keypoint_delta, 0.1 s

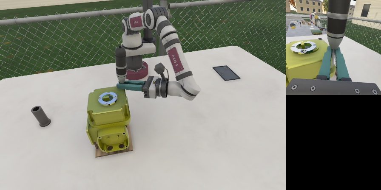R -94 355 474, -96 9 28, 28 1 96, 10. Camera 561, -2 65 76, 100 4 0

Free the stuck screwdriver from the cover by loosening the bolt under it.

R505499517498502479488502461
